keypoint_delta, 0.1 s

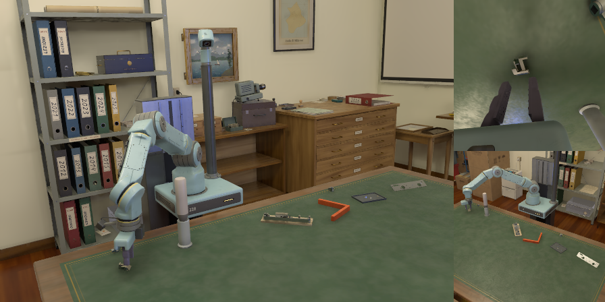R -314 570 1072, -6 100 0, 4 0 100, 31. Base. Camera 608, -1 24 97, 100 4 0

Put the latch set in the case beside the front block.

R500504500 B500500500
